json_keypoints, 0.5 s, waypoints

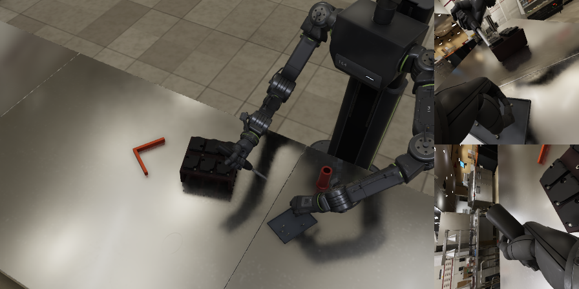R 733 -45 225, 73 64 25, 62 -45 -64, 0, tips 31 55 86, 17 30 60, 5 28 59, -7 25 56, -18 25 53. L 595 145 28, -14 -12 -98, -53 85 -3, 0, tips 15 -33 90, 16 -44 92, 5 -37 57, -9 -35 51, -18 -34 46. Base. Camera 1361 515 1326, -45 -46 -76, -71 71 0
{"right": {"points": [645.8, -122.4, 195.1, 726.6, -40.9, 231.5, 739.0, -49.9, 218.6], "thumb": [30.5, 54.6, 85.7], "index": [16.7, 29.7, 59.6], "middle": [4.6, 28.4, 59.5], "ring": [-7.4, 24.9, 56.3], "little": [-17.9, 24.7, 53.4]}, "left": {"points": [612.0, 159.5, 146.2, 590.1, 153.6, 28.0, 600.7, 136.7, 28.5], "thumb": [14.9, -33.0, 90.2], "index": [15.9, -43.6, 91.6], "middle": [5.3, -36.8, 57.1], "ring": [-8.9, -34.6, 50.6], "little": [-17.6, -33.5, 45.8]}, "base": [0.0, 0.0, 0.000]}

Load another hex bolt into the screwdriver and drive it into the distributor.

{"right": {"points": [645.5, -122.6, 196.2, 726.4, -40.9, 232.1, 738.8, -50.1, 219.3], "thumb": [29.0, 58.9, 82.9], "index": [17.5, 37.6, 45.8], "middle": [3.8, 37.4, 48.5], "ring": [-9.4, 36.7, 44.0], "little": [-18.0, 34.5, 38.2]}, "left": {"points": [609.4, 153.9, 151.4, 586.9, 127.9, 36.0, 603.5, 116.7, 37.0], "thumb": [15.0, -35.7, 89.0], "index": [17.0, -40.1, 89.4], "middle": [5.2, -36.8, 57.2], "ring": [-9.0, -34.6, 50.5], "little": [-17.9, -33.8, 45.4]}, "base": [-0.1, 0.9, -0.001]}
